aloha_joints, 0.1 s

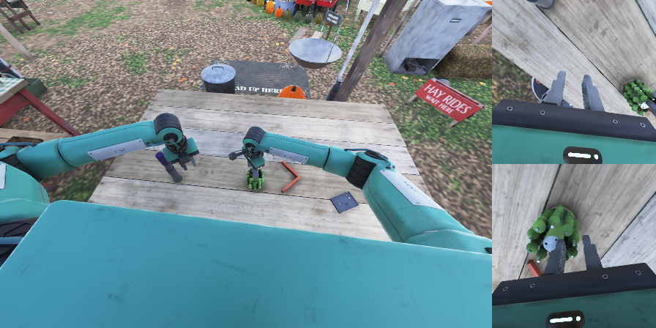R joints 58 13 -86 88 -122 85 -54, 523 29 116, 0 0 -100, 78 62 0, 27. L joints 52 61 -71 124 -113 88 -84, 441 282 221, 0 0 -100, 58 -82 0, 27. Torso joints 776. Base. Camera 124 10 792, 52 6 -85, 12 -99 0
[0.913, 1.073, -1.237, 2.171, -1.965, 1.528, -1.469, 0.24, 1.005, 0.233, -1.494, 1.531, -2.122, 1.491, -0.945, 0.24, 0.776, 0.000, 0.000, 0.000]

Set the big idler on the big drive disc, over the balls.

[0.913, 1.073, -1.237, 2.171, -1.965, 1.528, -1.469, 0.24, 1.013, 0.236, -1.490, 1.542, -2.114, 1.501, -0.940, 0.24, 0.776, 0.000, 0.000, 0.000]
